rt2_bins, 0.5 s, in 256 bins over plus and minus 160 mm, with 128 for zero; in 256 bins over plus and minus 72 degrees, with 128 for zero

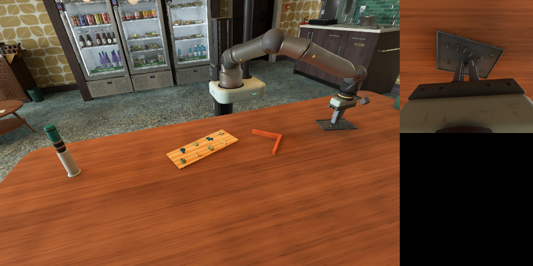R 537 350 23, -8 -1 -100, 10 -100 0, 10. Base. Camera 1220 -443 522, -84 15 -53, 22 97 -8

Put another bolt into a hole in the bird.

0 128 127 122 128 128 128 231 128 128 128
